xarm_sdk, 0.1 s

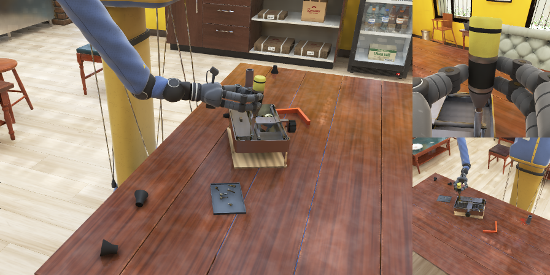R 607 -467 247, 91 40 -12, 41 -91 1, 31, tips 0 -26 176, 15 27 178, -15 27 178. Base. Camera 870 -1639 757, -30 82 -48, 94 35 1
arm.set_servo_cartesian([607.5, -467.2, 247.4, 172.9, -83.3, 31.0])
arm.set_gripper_position(171)
arm.move_thumb(0.0, -26.4, 176.4)
arm.move_index(15.2, 26.9, 177.9)
arm.move_middle(-15.2, 26.7, 177.8)
base.move(0.0, 0.0, 0.0)

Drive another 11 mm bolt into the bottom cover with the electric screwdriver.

arm.set_servo_cartesian([604.8, -469.5, 247.9, 176.5, -84.7, 27.5])
arm.set_gripper_position(88)
arm.move_thumb(0.0, -4.6, 167.5)
arm.move_index(15.2, 10.8, 173.7)
arm.move_middle(-15.2, 8.9, 171.5)
